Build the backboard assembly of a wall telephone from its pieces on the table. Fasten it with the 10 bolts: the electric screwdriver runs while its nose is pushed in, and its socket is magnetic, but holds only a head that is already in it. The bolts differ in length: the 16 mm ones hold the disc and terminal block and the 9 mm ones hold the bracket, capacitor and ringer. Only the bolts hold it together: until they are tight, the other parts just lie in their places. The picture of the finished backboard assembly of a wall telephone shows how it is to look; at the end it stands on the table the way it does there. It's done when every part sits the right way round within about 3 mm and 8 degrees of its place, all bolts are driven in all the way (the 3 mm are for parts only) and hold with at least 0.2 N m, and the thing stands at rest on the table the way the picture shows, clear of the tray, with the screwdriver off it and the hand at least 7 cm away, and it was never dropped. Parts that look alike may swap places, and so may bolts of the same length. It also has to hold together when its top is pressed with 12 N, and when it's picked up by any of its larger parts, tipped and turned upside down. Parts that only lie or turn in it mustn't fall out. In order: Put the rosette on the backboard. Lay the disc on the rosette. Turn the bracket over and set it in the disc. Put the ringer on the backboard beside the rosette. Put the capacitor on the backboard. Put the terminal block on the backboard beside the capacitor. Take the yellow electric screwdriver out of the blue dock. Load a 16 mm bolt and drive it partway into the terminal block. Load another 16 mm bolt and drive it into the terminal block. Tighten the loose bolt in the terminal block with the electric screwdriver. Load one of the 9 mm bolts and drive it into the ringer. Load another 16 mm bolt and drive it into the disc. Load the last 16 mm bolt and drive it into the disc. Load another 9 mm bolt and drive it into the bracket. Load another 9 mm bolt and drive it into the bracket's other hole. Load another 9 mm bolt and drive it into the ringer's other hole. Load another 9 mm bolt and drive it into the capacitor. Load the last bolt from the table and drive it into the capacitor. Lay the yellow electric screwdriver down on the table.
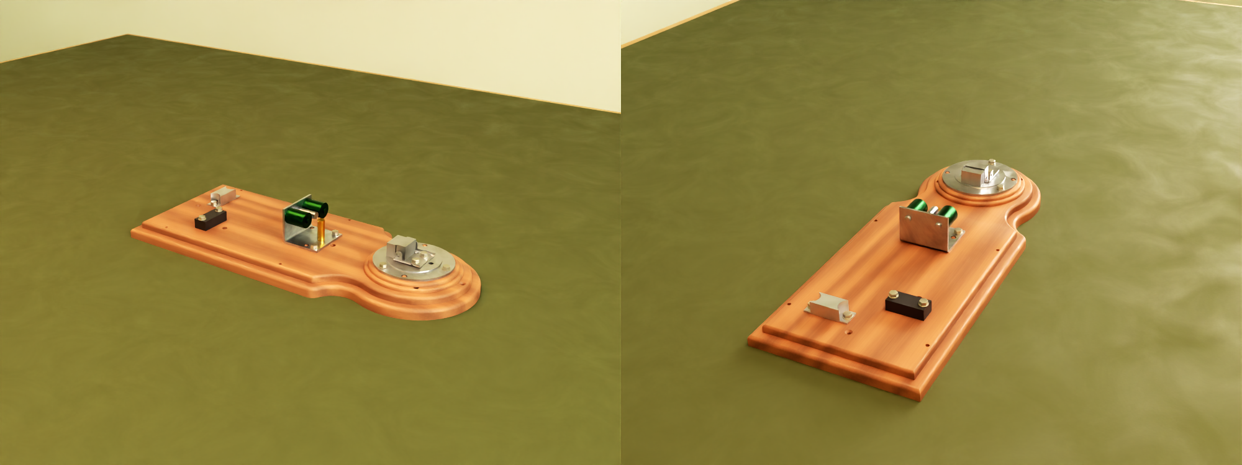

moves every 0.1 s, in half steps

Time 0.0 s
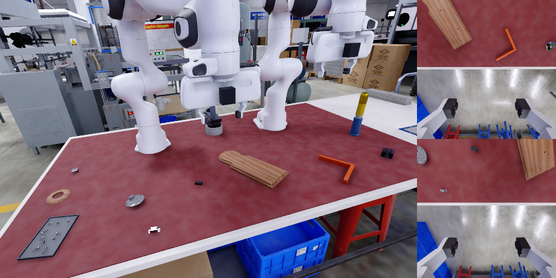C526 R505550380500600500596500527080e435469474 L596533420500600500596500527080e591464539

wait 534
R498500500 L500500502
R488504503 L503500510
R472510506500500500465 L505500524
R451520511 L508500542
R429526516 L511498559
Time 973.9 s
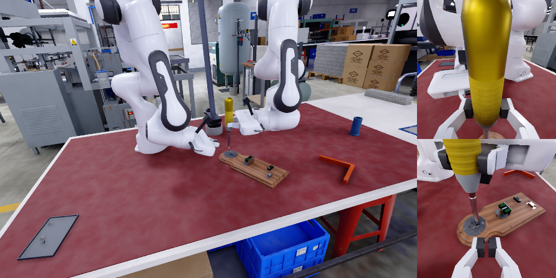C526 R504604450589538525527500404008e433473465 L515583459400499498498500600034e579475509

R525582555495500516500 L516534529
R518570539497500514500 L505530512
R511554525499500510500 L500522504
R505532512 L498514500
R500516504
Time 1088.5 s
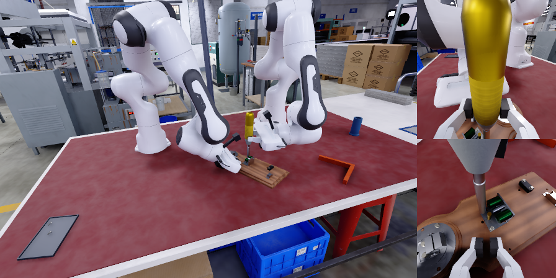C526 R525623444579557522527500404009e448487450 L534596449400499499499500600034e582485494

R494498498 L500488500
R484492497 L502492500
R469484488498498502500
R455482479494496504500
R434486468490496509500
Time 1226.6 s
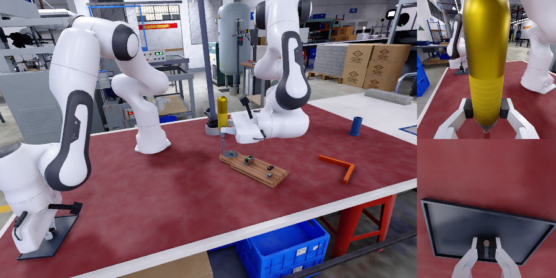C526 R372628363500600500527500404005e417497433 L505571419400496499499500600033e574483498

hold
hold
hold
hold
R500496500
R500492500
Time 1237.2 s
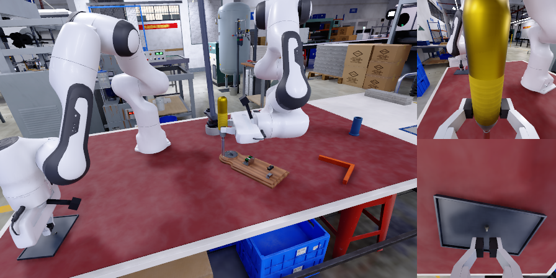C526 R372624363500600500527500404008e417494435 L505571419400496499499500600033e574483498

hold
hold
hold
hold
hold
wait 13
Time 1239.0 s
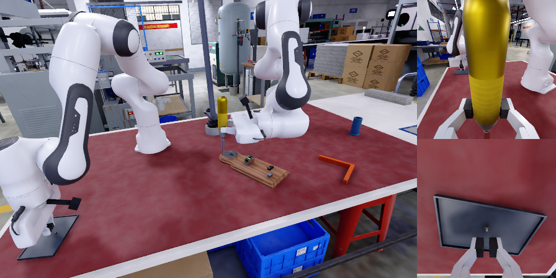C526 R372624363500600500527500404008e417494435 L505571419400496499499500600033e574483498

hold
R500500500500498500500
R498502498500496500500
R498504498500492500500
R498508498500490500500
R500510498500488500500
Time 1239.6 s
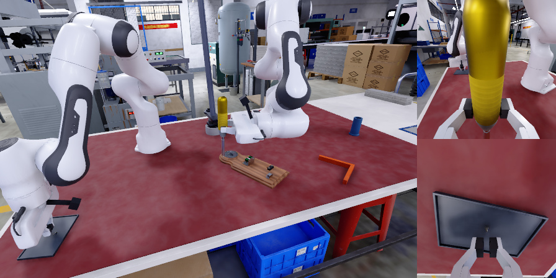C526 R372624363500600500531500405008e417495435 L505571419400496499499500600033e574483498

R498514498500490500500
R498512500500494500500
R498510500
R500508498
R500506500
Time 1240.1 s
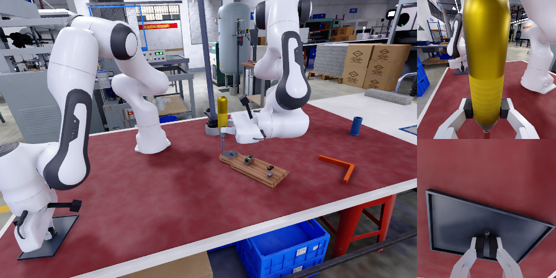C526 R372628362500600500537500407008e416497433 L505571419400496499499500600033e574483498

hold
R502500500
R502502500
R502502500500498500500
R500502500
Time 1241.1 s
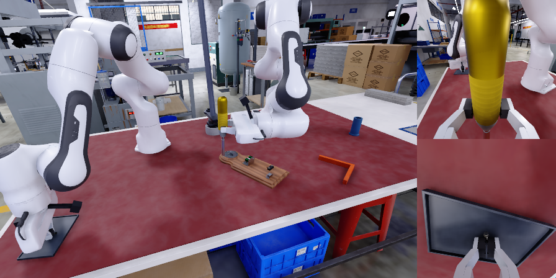C526 R372628362500600500537500407002e416497433 L505571419400496499499500600033e574483498

hold
hold
hold
hold
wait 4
R500500500500500500509
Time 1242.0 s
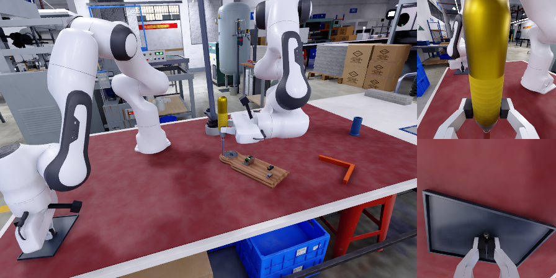C526 R372628362500600500537500407002e416497433 L505571419400496499499500600033e574483498

R500498500
R500492500
R500482500500500500509
R498476500
R498478500500500500509
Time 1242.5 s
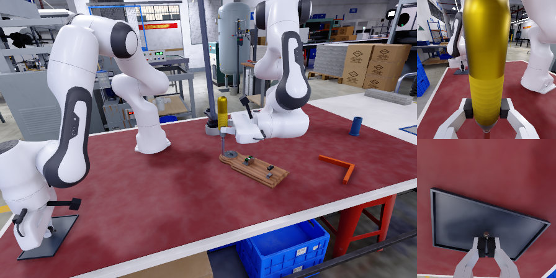C526 R372625362500600500537500407003e416495434 L505571419400496499499500600033e574483498

R498484500
R500490500
hold
R500500500
hold
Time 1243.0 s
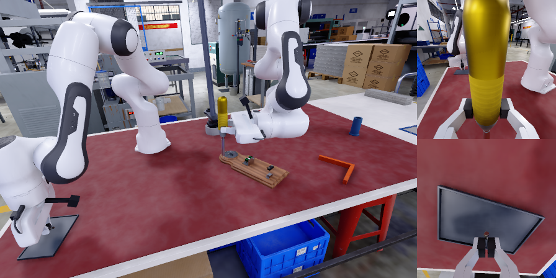C526 R372623362500600500537500407003e416494436 L505571419400496499499500600033e574483498

hold
hold
hold
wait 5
R510498503502500498500
R523498509502502492500
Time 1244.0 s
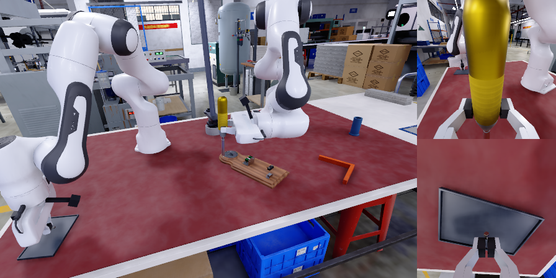C526 R373623363501600501537500407003e416493436 L505571419400496499499500600033e574483498

R545494519503502484500
R562492532507502476500
R580488537510502469500
R591490543512502465500
R599486544512502463500
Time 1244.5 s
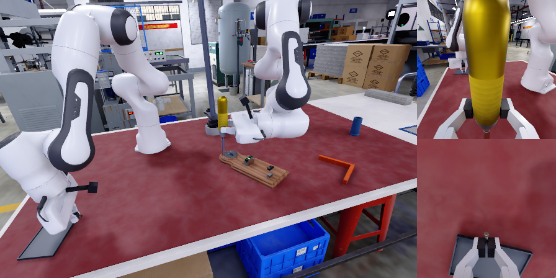C526 R390621371522597506535498406003e415487441 L505571419400496499499500600033e574483498

R601484544512502461500
R603484542512502461500
R601486542512502459500
R601484542514502459500
R601482544514502459500
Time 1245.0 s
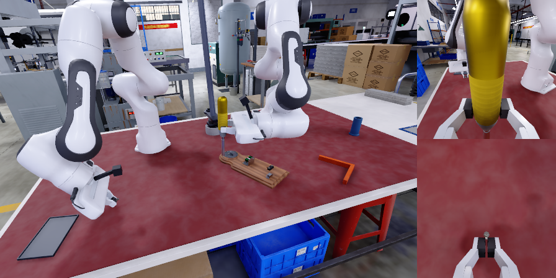C526 R419617383557581516531497405003e414483446 L505571419400496499499500600033e574483498

R601480544512502461500
R599482542512500463500
R599484540512500463500
R601486544514502461500
R601482544514502461500 L492498498
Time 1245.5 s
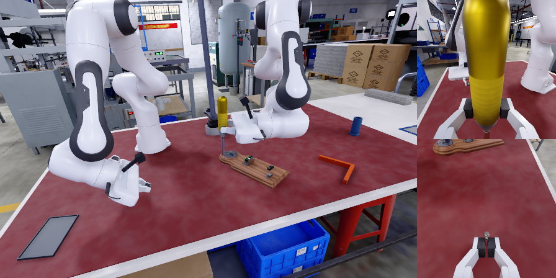C526 R442613394578559522529497404003e415482447 L505571419400496499499500600033e574483498

R599482544514502461500 L480496493
R599482542514500461500 L457496488
R599484544514500459500 L441496483
R595484545514502461500 L433496484
R589484543512502463500 L439496486
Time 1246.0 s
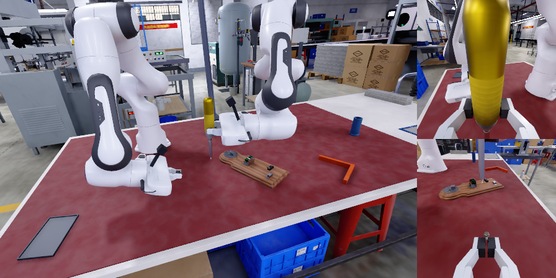C526 R468608405593527527528499404003e416486443 L494570416400496499499500600033e570486496

R584484539512502465500 L451500489
R578486538512500469500e516526473 L465504490
R560490531509500475500 L482506493
R539494520505500484500 L490504497
R519498509 L494500498
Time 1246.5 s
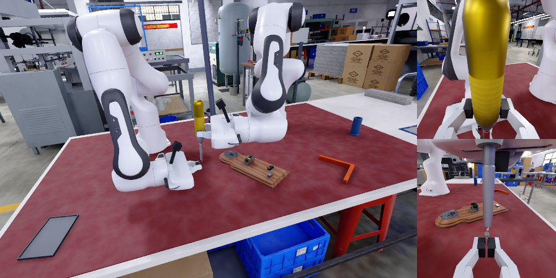C526 R486605414596502527527500404003e419492437 L486571414400496499499500600033e567489494

R506498502502500498500
R500500500
hold
hold
hold
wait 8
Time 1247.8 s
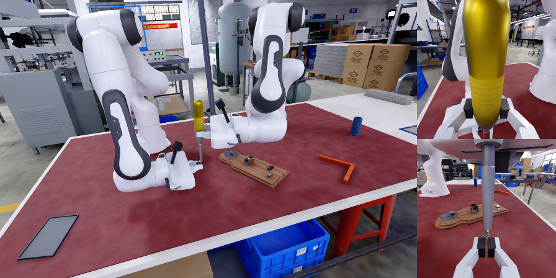C526 R487605414596500527527501404003e419492437 L485571414400496499499500600033e567489494

hold
hold
hold
hold
hold
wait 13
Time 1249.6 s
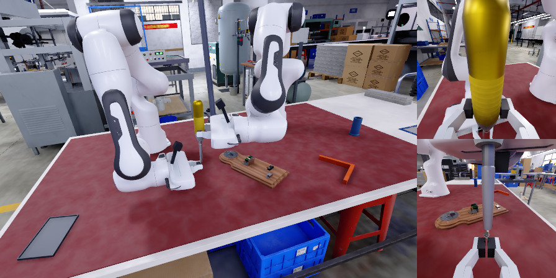C526 R487605414596500527527501404003e419492437 L485571414400496499499500600033e567489494

hold
hold
hold
hold
hold
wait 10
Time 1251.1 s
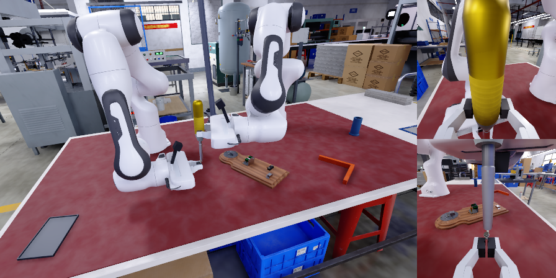C526 R487605414596500527527501404003e419492437 L485571414400496499499500600033e567489494

hold
hold
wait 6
L500500500
L500502502
L500506502
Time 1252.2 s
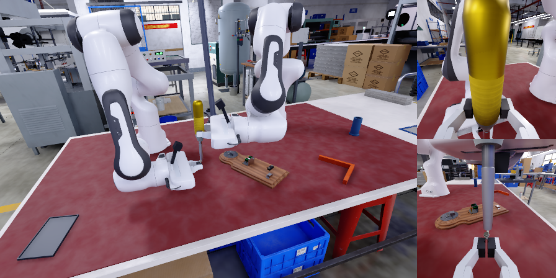C526 R487605414596500527527501404003e419492437 L485571414400496499499500600033e567489494

L500508502
L500510500
R500498500500500498509 L500510500
L500510500
R502498500
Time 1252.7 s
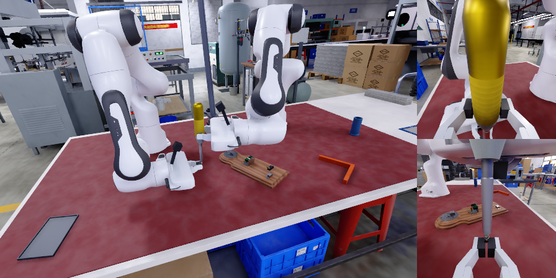C526 R487605414596500527527500404003e419492437 L485573414400496499499500600033e567490493

R502498500500500500500
L500498502
L498496502
L494494500
L494496498
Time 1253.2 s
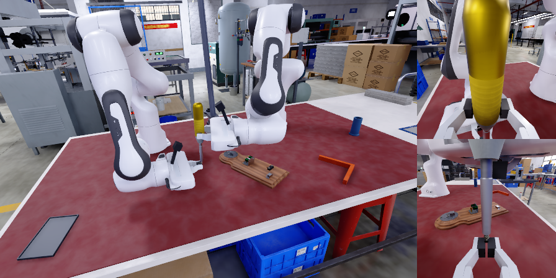C526 R487605414596500527527500404003e419492437 L485573414400496499499500600033e567490493

L494498498
L496502498
L496504500
L496506500
L498508500
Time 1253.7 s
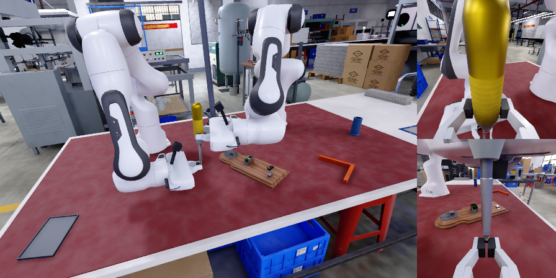C526 R486605414596500527527500404003e419492437 L484573414400497499499500600033e566490493

L498508500
L498508500
L498508500
hold
hold
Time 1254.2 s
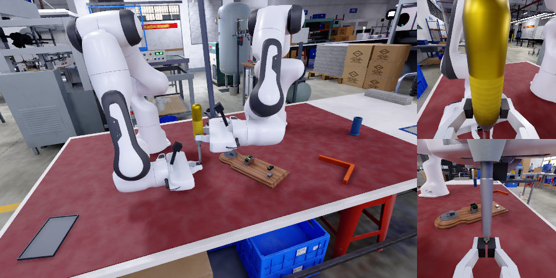C526 R486605414596500527527500404003e419492436 L484574414400496499499500600034e566491493

hold
L500504502
R500500500500500500500 L500498500
hold
hold
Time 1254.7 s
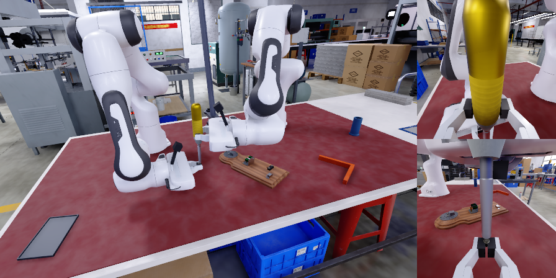C526 R487606414596500527527500404003e419492436 L484573414400496499499500600033e566490493

hold
hold
hold
hold
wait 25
L500498500
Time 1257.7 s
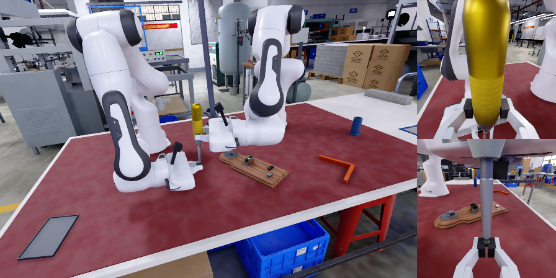C526 R487606414596500527527500404003e419493436 L484574414400495499499500600033e566491493

L500494500
L502490500
L502486502
L504484502
hold
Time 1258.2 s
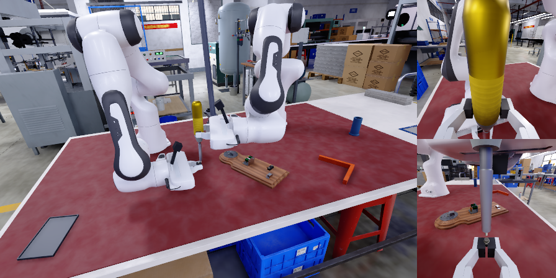C526 R487605414596500527527500404003e419492437 L484572414400496499499500600033e567489494

L502494500
hold
hold
hold
hold
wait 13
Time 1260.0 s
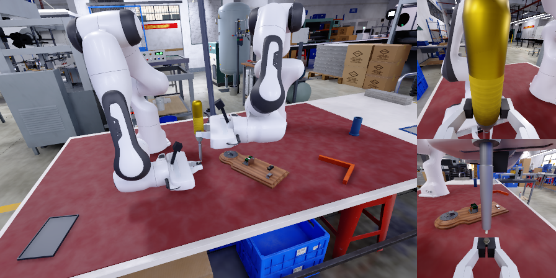C526 R487606414596500527527500404003e419492436 L485571414400496499499500600033e567489494

hold
hold
hold
hold
hold
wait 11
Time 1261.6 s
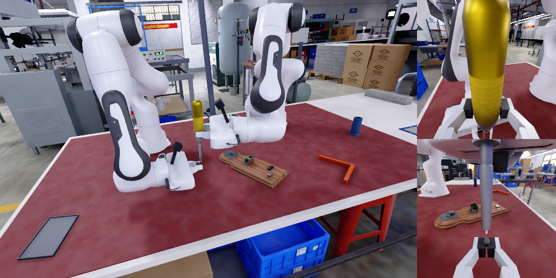C526 R487606414596500527527500404003e419492436 L485571414400496499499500600033e567489494

hold
hold
hold
hold
hold
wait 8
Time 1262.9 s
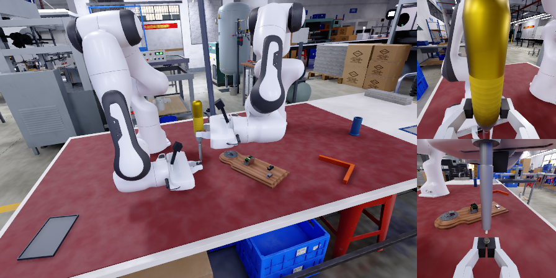C526 R487606414596500527527500404003e419492436 L485571414400496499499500600033e567489494

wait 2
L500500500
L500502500
L502506500
L502510502
L502510500
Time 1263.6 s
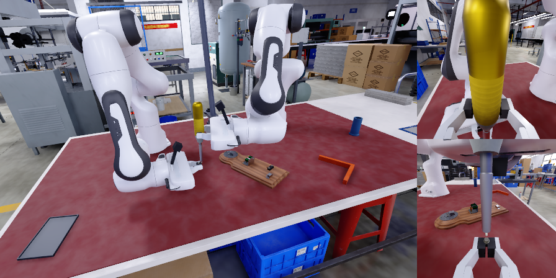C526 R487606414596500527527500404003e419492436 L485573414400496499499500600033e567489493

L500510500
L500508498
hold
hold
L500496500
L500494500
